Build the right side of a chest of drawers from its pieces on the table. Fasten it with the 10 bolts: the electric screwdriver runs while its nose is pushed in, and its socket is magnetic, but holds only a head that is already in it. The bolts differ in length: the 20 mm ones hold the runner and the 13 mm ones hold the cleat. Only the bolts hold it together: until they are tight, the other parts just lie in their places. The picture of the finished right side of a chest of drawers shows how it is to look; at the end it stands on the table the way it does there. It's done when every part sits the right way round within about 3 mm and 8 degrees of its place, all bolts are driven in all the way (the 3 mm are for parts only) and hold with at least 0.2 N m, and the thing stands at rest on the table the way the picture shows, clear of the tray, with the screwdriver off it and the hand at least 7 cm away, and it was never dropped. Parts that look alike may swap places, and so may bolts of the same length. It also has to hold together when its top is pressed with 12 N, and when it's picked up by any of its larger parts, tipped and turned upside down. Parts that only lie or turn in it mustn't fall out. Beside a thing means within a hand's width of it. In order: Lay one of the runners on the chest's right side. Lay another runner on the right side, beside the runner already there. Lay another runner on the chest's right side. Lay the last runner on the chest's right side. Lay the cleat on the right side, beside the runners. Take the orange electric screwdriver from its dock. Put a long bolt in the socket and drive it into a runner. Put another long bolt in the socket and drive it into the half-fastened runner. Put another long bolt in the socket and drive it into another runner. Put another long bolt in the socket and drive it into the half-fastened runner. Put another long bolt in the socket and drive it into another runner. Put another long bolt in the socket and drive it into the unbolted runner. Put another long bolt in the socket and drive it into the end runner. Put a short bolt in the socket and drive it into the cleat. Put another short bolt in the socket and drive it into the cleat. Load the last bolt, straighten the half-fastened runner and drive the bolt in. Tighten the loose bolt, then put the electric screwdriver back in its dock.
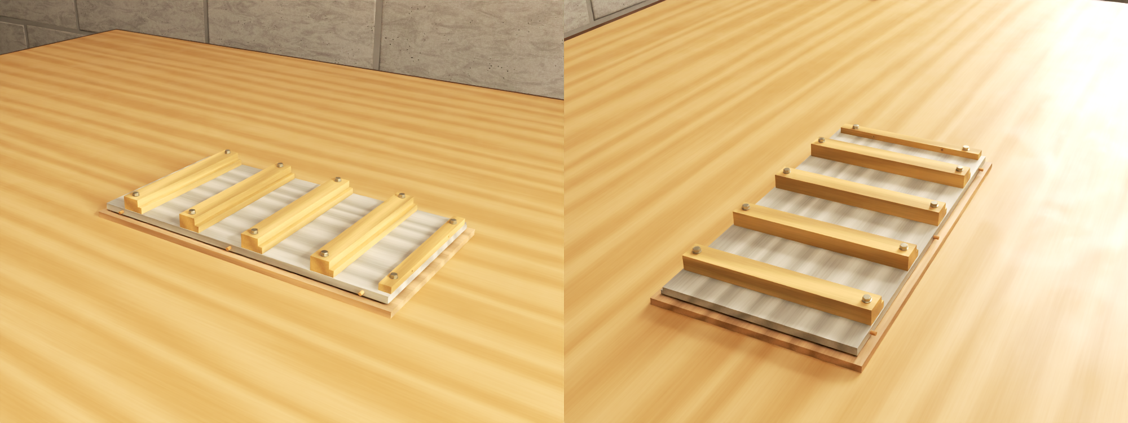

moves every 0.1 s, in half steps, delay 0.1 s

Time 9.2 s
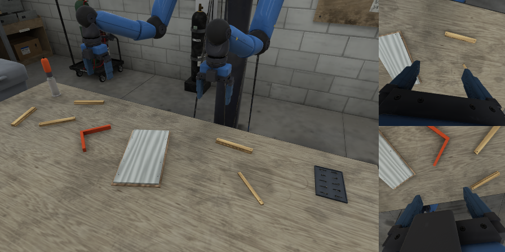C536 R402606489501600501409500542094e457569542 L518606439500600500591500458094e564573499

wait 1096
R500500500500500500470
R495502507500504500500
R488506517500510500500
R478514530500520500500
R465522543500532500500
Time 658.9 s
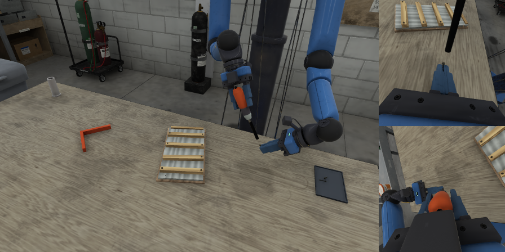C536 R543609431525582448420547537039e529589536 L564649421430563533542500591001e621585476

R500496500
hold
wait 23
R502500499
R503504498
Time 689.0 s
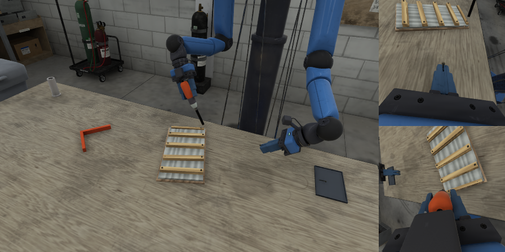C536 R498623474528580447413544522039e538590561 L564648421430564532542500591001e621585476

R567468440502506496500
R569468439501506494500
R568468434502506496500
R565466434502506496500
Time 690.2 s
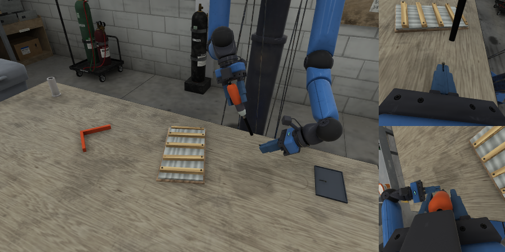C536 R540607432525582448420547537039e529590538 L564648421430563533542500591001e621585476

R515508490
R506506498
R503504500
hold
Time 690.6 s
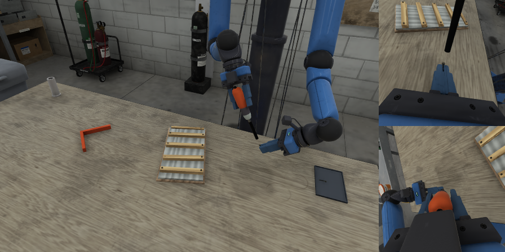C536 R543609430525582448420547537039e529589536 L564648421430563533542500591001e621585476

hold
hold
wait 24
R503502500
R506508498
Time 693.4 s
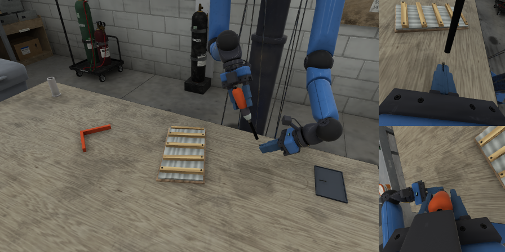C536 R543609430525582448420547537039e529589536 L564648421430563533542500591001e621585476

R508514497
R509516495
R509514495
R508510497 L501498502
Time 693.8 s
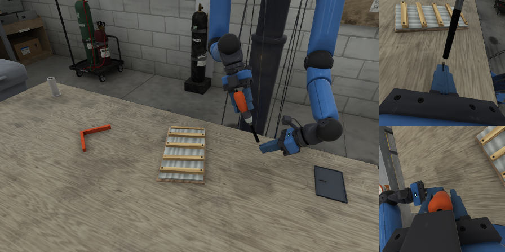C536 R545612429525582448420547537039e530589536 L564648421430563533542500591001e621585476

R506508498
R506506501
R504506499
R504510499
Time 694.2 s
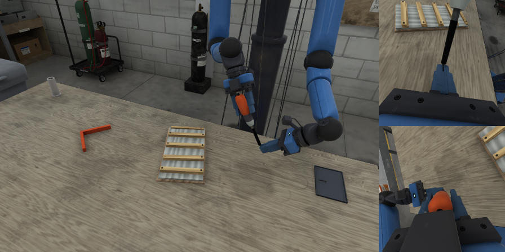C536 R546615429525582448420547537039e530589536 L564648421430564533542500591001e621585476

R506510501
R506510501
R504508499
R504506499
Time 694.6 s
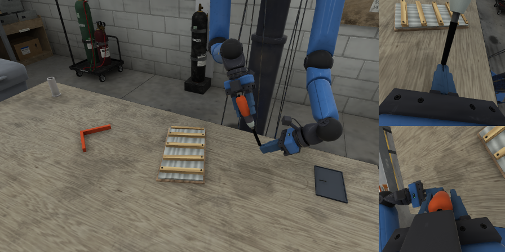C536 R547616428525582448420547537039e530589536 L564649421430564533542500591001e621585476

hold
hold
R501502502
R498500501
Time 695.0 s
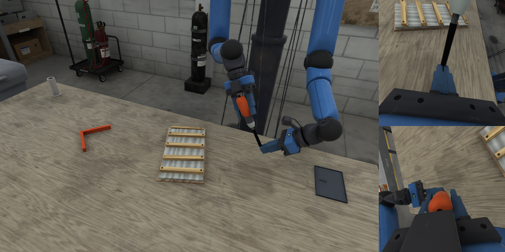C536 R547616428525582448420548536039e530589536 L564649421431564533542500591001e621585476

R498498501
R498496501
hold
hold
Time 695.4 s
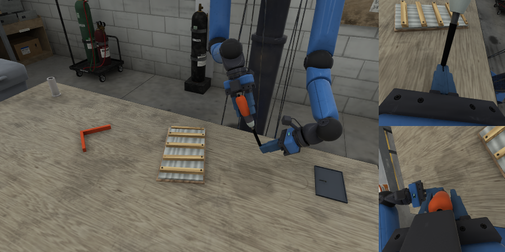C536 R546615429525582448420548537039e530589536 L564648421430564533542500591001e621585476

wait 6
L500498500500500500514
L500498500500500500510
hold
hold
hold
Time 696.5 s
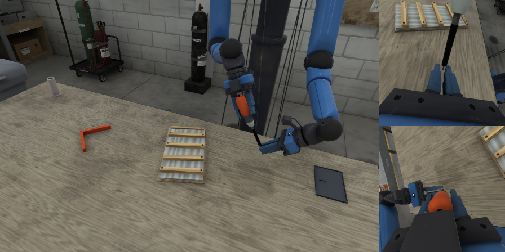C536 R546616429525582448420548537039e530589536 L564648421430564533542500591014e621585476

R501496502
R498494501 L504498499
R494490502 L508496497
R489486506500502500500 L512496496
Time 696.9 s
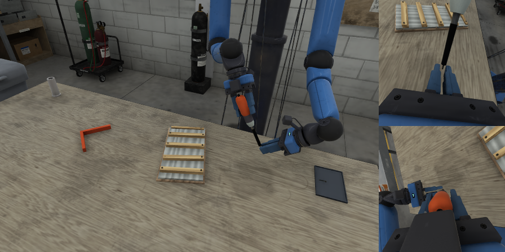C536 R546615429525582448420547537039e530589536 L564648421430564533542500591011e621585476

R477486513502502503500 L513496495
R463490521502502506500 L513494495
R445494533505502509500 L512496496
R431500544508504514500 L507498499
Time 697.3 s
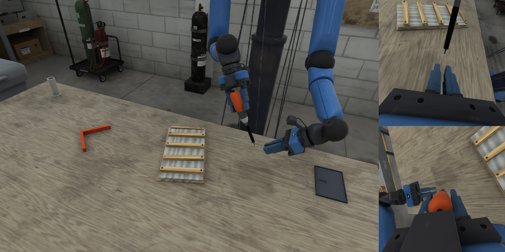C536 R540613432521583449419544538039e529590538 L567647419430563533542500591011e621585475

R421504554508506517500 L503498500
R416506558508506517500
R414508559509504518500
R416510558509504518500
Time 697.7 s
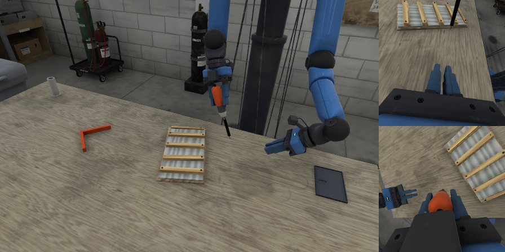C536 R522614444509589454416532544039e528591544 L568647419430564533542500591011e622585475

R416508558509506518500
R416506558509506518500
R415504557509506518500
R412502556511506517500
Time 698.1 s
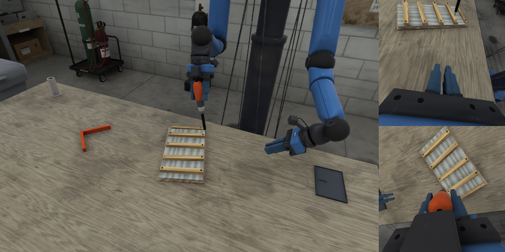C536 R503616457496592461414517549039e529591551 L568647419430563533542500591011e622585475

R415504557511504517500
R419508556508504517500
R433510547507504515500
R448510538507504512500
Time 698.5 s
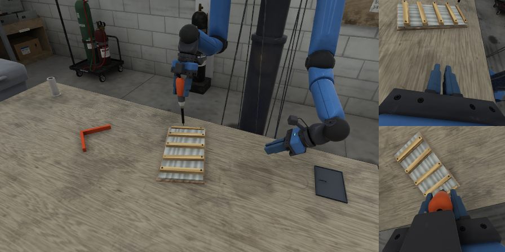C536 R485618469484593467415503552039e530591554 L568647419430564533542500591011e622585475

R469510525
R484510512502502503500
R495506504
R500504500
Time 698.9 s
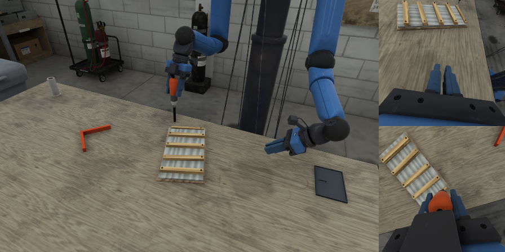C536 R479620474479593471416498554039e531591556 L568647419430564533542500591011e622585475

hold
hold
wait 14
R500500500
R498504501
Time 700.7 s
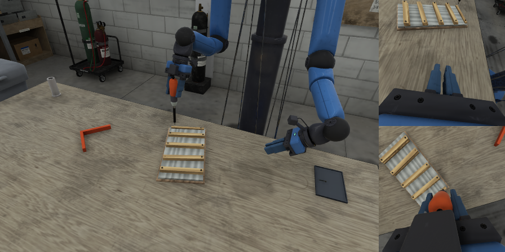C536 R479621474479593471416498554039e531591556 L568647419430564533542500591011e622585475

R498506501
R500506500
R500506500
R500506500
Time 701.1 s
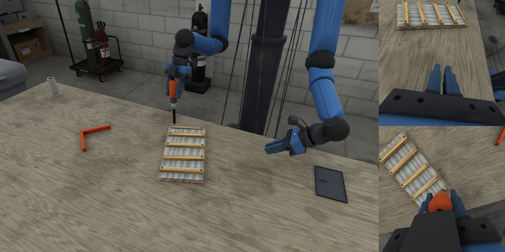C536 R479622473479593471416498554039e532591556 L568647419430564533542500591011e622585475

R500506500
R500506500
R500506500
R500504500
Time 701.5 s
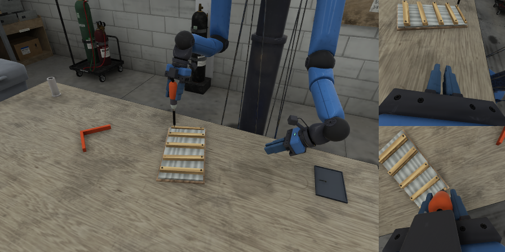C536 R479624473479593471416498554039e532591557 L568647419430564533542500591011e622585475

hold
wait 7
R500500500
R501502502
R501504502
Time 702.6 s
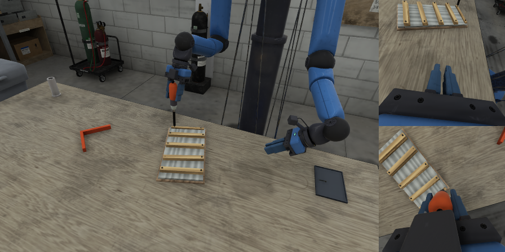C536 R479625473479593471416498554039e532591557 L568647419430564533542500591011e622585475

R500508500
R500510500
R501510502
R500510503
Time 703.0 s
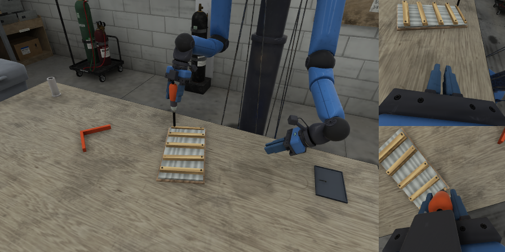C536 R479626473479593471416498554039e532591557 L568647419430564533542500591011e622585475

hold
hold
hold
hold
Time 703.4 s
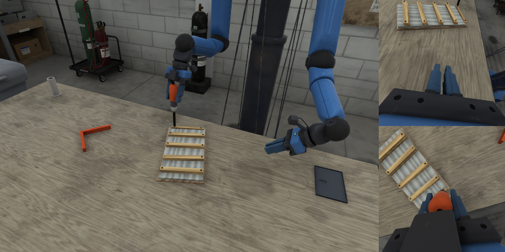C536 R479627474479593470416498554039e532591557 L568647419430563533542500591011e622585475

R500508500
hold
hold
R498508501
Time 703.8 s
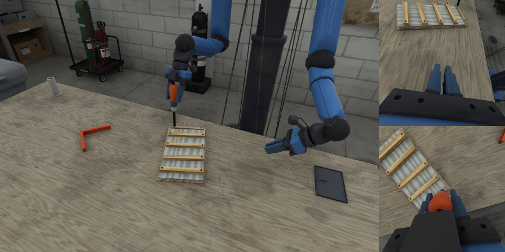C536 R479627473479593470416498554039e532591557 L568647419430563533542500591011e622585475

hold
R500508500
hold
hold
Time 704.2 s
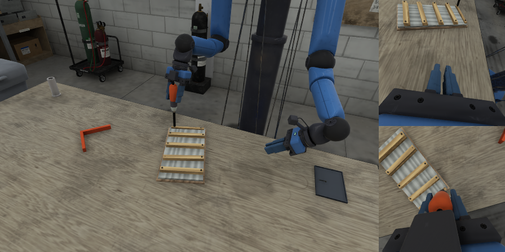C536 R479627473479593470416498554039e532591557 L568647419430563533542500591011e622585475

hold
hold
R498508501
hold
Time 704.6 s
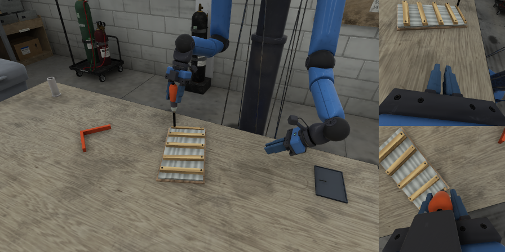C536 R479627473479593470416498554039e532591557 L568647419430564533542500591011e622585475

R500508500
hold
R500508500
hold
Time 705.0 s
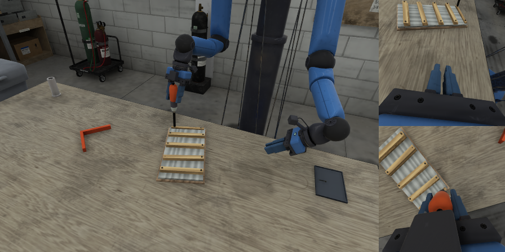C536 R479627473479593470416498554039e532591557 L568647419430564533542500591011e622585475

hold
R500508500
hold
R498508501
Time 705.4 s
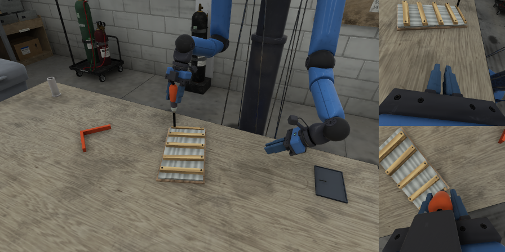C536 R479627473479593470416498554039e532591557 L568647419430564533542500591011e622585475

hold
R498510501
hold
hold
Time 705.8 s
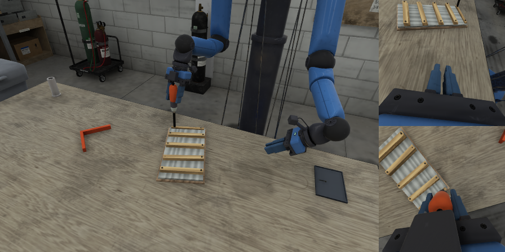C536 R479628473479593470416498554039e532591557 L568647419430563533542500591011e622585475

hold
hold
hold
hold
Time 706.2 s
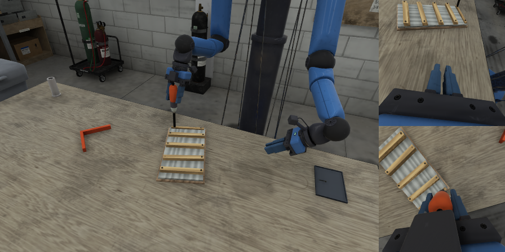C536 R479628473479593470416498554039e532591557 L568647419430563533542500591011e622585475

R500510500
hold
hold
R498510501
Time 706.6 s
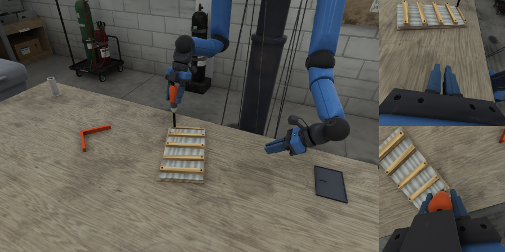C536 R479628473479593470416498554039e532591557 L568647419430563533542500591011e622585475

hold
hold
hold
hold
